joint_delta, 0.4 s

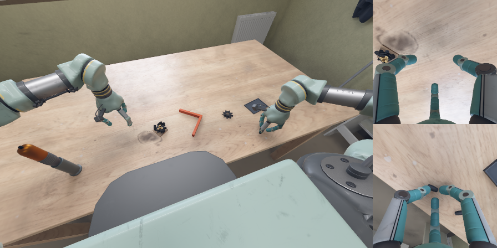R joints 64 93 -85 117 -123 84 -109, 301 -499 792, -1 0 -100, 34 -94 0, 22, tips 0 -19 147, 16 9 146, -16 10 147. L joints 88 29 -92 92 -125 105 129, 528 134 858, -1 0 -100, -16 99 0, 83, tips 0 50 147, 43 -25 146, -43 -25 146. Torso joints 305. Base. Camera 93 -26 1329, 54 -19 -82, -33 -94 0

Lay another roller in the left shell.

R488498492530484486543501t500500499i500500500m500500500 L500500500499500500500501t500500500i500500500m499500500 B500500500
